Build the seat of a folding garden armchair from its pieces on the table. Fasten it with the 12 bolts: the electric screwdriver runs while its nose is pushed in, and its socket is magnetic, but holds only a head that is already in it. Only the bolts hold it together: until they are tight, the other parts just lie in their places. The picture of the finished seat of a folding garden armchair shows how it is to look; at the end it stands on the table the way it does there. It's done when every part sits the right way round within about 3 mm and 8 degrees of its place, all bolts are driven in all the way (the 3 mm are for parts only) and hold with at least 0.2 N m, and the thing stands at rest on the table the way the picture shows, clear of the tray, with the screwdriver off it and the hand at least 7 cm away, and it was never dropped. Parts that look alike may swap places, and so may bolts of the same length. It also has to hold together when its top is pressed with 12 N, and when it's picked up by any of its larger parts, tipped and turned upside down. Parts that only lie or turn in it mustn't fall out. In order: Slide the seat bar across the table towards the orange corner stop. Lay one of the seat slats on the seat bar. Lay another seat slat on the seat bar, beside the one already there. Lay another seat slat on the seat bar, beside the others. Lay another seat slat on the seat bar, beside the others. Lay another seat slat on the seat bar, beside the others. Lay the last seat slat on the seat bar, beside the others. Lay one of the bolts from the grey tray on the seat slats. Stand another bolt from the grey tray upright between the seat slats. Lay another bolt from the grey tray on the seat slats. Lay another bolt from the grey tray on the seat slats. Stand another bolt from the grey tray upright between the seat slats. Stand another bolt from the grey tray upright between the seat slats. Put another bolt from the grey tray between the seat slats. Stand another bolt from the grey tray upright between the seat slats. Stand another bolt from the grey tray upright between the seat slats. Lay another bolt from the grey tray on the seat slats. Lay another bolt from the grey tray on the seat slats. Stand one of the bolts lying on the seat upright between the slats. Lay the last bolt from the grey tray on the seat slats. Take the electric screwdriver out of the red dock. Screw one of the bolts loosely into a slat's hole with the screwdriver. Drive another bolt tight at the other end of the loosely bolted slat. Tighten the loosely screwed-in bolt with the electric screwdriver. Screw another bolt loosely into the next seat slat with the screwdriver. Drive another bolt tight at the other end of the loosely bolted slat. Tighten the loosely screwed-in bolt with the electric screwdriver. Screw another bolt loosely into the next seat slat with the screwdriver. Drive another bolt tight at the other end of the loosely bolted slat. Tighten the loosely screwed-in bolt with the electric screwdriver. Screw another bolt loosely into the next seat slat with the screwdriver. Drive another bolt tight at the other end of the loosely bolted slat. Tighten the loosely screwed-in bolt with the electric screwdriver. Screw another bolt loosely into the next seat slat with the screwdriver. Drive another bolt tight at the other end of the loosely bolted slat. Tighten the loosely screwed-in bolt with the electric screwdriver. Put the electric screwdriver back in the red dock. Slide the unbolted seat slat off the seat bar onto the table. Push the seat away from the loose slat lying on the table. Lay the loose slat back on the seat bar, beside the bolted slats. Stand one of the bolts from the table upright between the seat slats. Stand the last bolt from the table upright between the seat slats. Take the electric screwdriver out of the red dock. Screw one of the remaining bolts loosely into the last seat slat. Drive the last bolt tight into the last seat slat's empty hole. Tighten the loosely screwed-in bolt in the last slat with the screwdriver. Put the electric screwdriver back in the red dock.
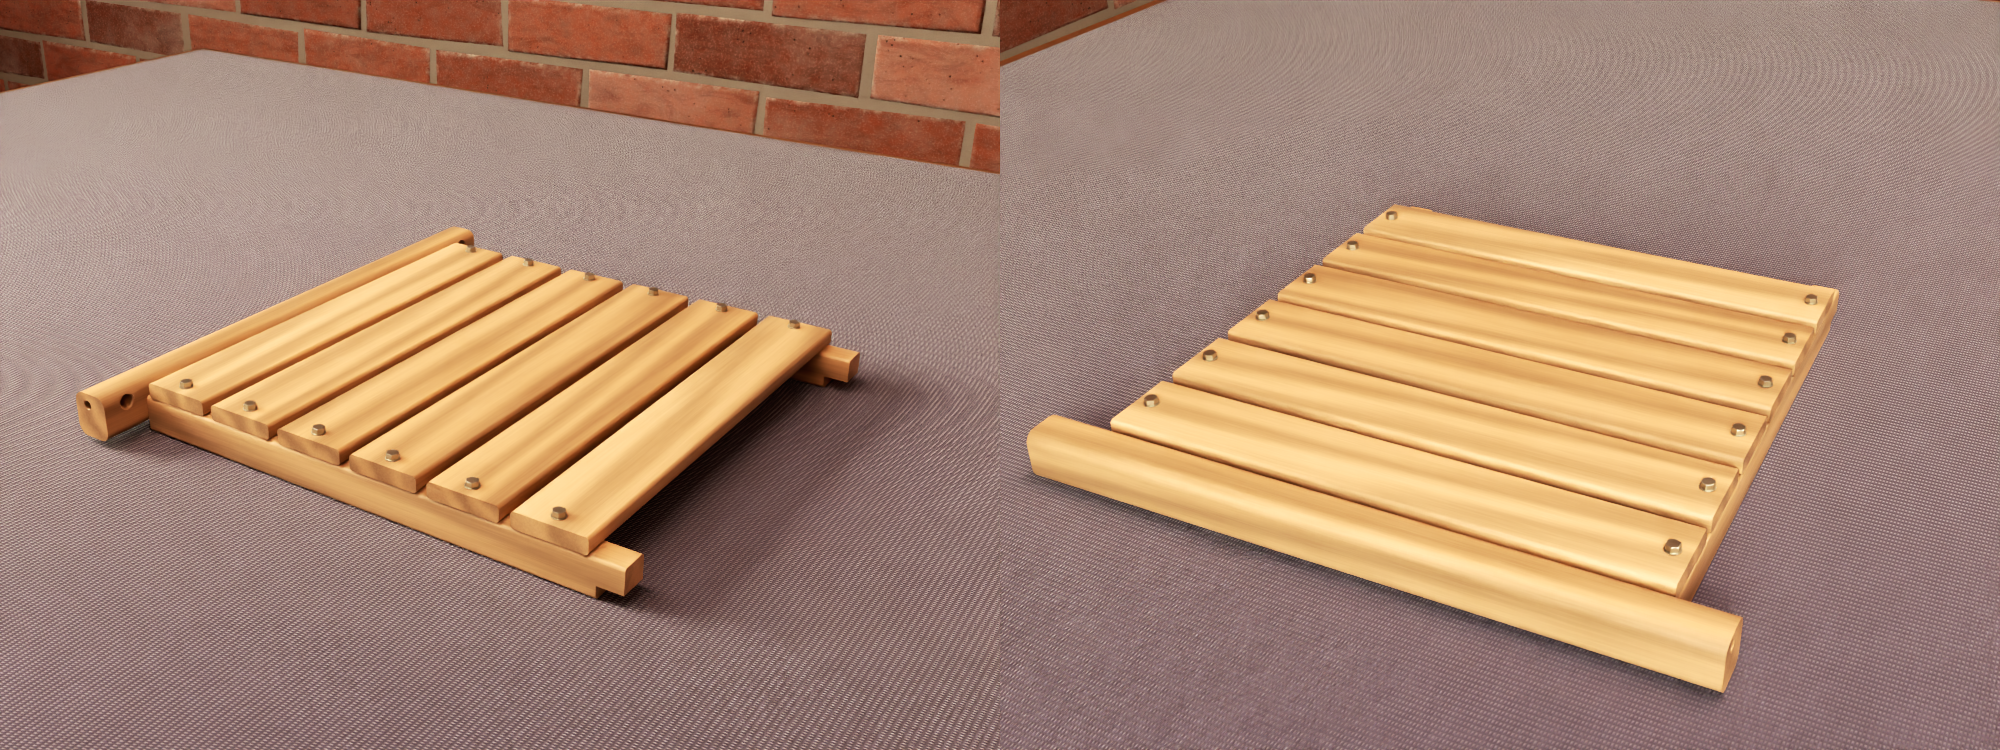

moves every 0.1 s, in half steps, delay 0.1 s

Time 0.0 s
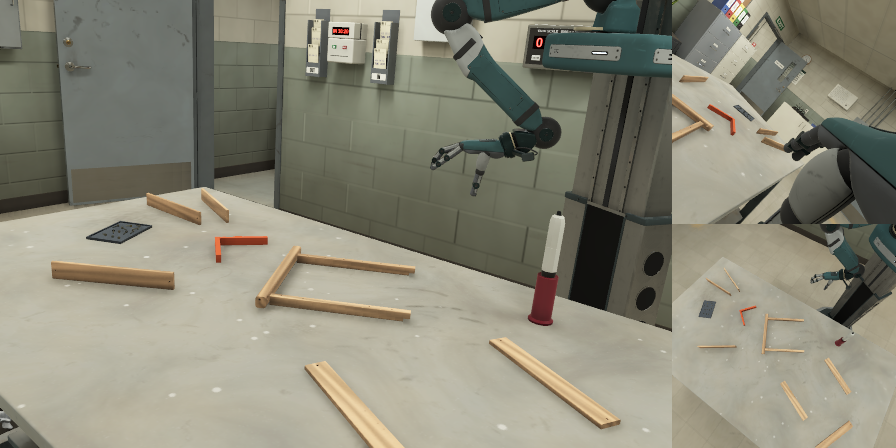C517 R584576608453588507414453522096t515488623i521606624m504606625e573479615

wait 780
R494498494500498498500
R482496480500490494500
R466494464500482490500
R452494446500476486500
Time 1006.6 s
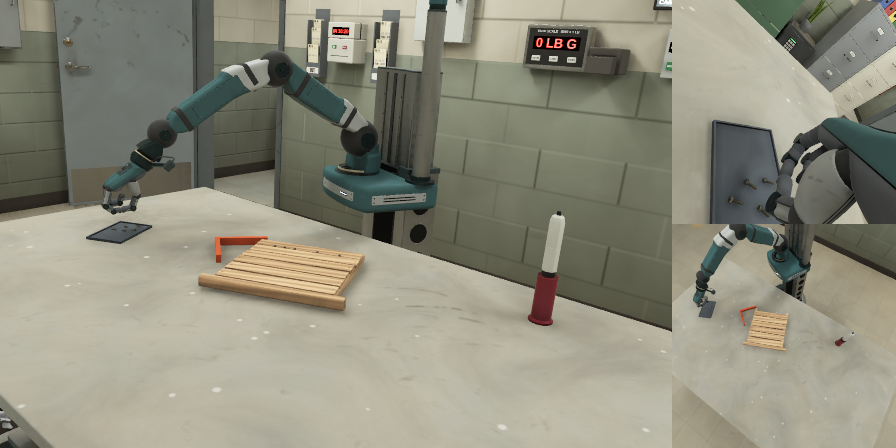C517 R371617619497600506415501447000t519542603i521553603m507543569e463523669

R474526508t499494503i499505504m500500502
R488512506500502502500i499505504m499500506
hold
Ri499502501
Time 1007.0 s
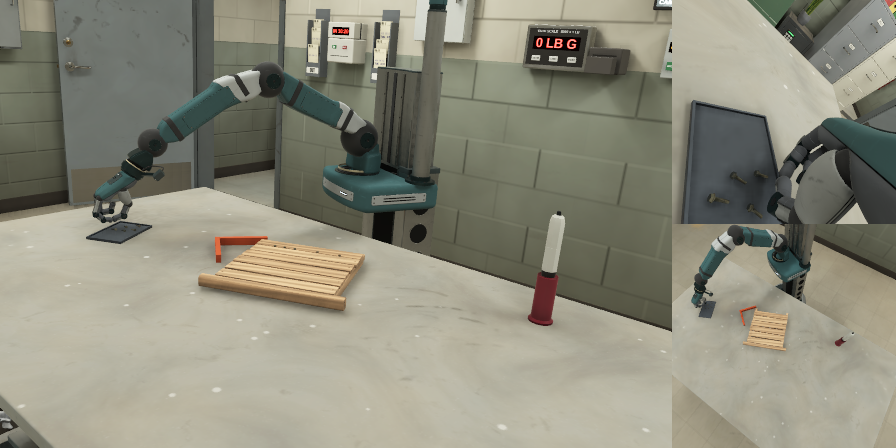C517 R366621620497600506414501449000t518538605i519556607m506543572e461527669

R500500500t500499501
R500500500500500500500
hold
R500500500
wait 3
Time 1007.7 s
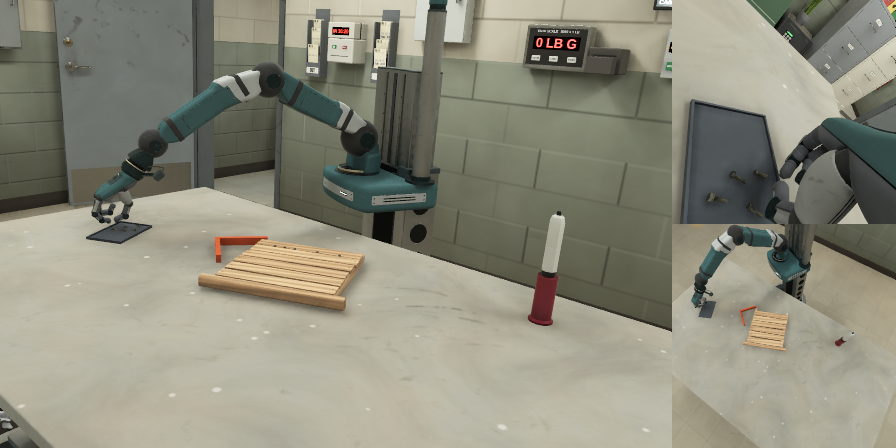C517 R366621620497600506414500449000t517536607i519557608m506543574e461527669

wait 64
R502500498
R508506486500498502500
R512514476498496504500
R512518480
R506516490
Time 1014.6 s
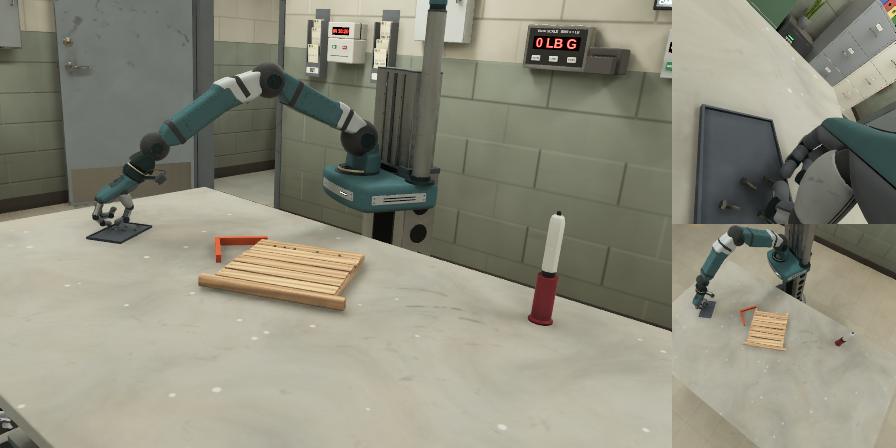C517 R368623617495600505415499447000t517536607i519557608m506543574e461527668

R502512498
hold
R500504500
hold
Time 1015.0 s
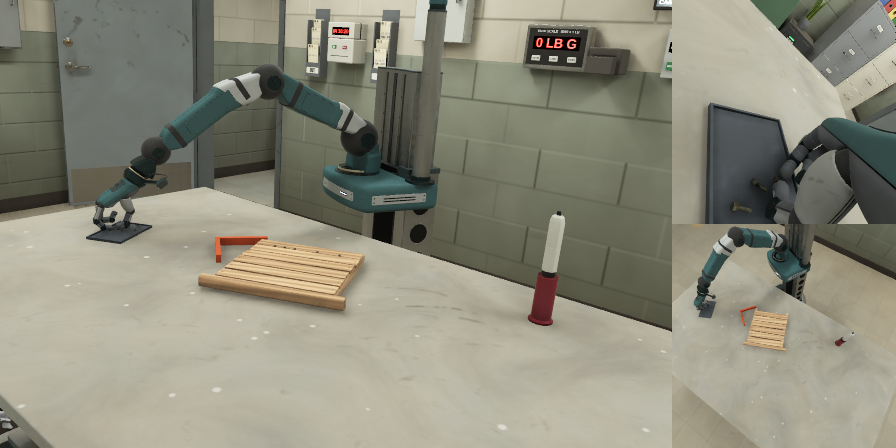C517 R368625616495600505415499447000t517536607i519557608m506543574e461528667

R500502500
hold
hold
hold
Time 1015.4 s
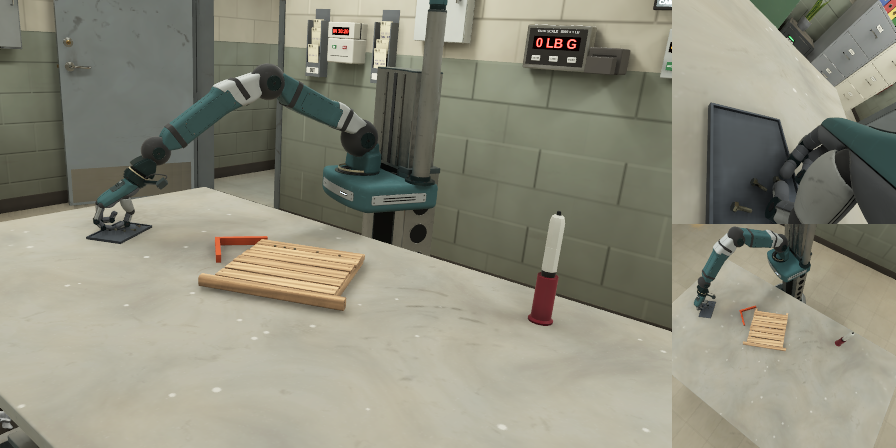C517 R368625616495600505415498447000t517536607i519557607m506543574e461528667

R500504500
hold
Ri499501501
R500506500
